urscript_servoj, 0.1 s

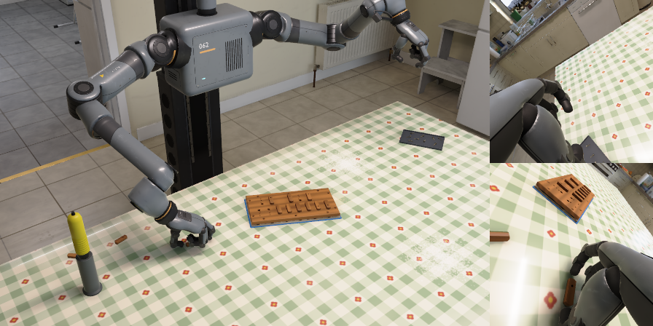R joints 33 79 -50 88 119 -50 -65, 539 -385 0, 0 0 -100, 46 89 0, 30, tips 17 14 108, 27 78 109, 6 44 75, -13 40 67. L joints 17 69 14 115 59 -95 34, 536 453 314, 1 0 -100, -97 -26 0, 29, tips 17 -15 108, 27 -78 109, 6 -44 75, -13 -40 67. Torso joints 591. Base. Camera 1477 -869 950, -68 48 -55, 59 81 -2
servoj([0.5805, 1.3834, -0.8691, 1.5429, 2.0703, -0.8776, -1.1264]) # right
rq_move(175) # right
set_thumb([0.017, 0.014, 0.108]) # right
set_index([0.027, 0.078, 0.109]) # right
set_middle([0.006, 0.044, 0.075]) # right
set_ring([-0.013, 0.040, 0.067]) # right
servoj([0.2945, 1.2055, 0.2372, 1.9985, 1.0212, -1.6650, 0.5934]) # left
rq_move(177) # left
set_thumb([0.017, -0.015, 0.108]) # left
set_index([0.027, -0.078, 0.109]) # left
set_middle([0.006, -0.044, 0.075]) # left
set_ring([-0.013, -0.040, 0.067]) # left
set_torso([0.591])
set_base([0.000, 0.000, 0.0000])

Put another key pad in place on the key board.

servoj([0.5807, 1.3826, -0.8696, 1.5425, 2.0694, -0.8770, -1.1262]) # right
rq_move(186) # right
set_thumb([0.017, 0.017, 0.108]) # right
set_index([0.027, 0.075, 0.109]) # right
servoj([0.2955, 1.2060, 0.2366, 1.9981, 1.0214, -1.6653, 0.5935]) # left
rq_move(176) # left
set_middle([0.006, -0.044, 0.074]) # left
set_base([0.000, 0.000, 0.0004])
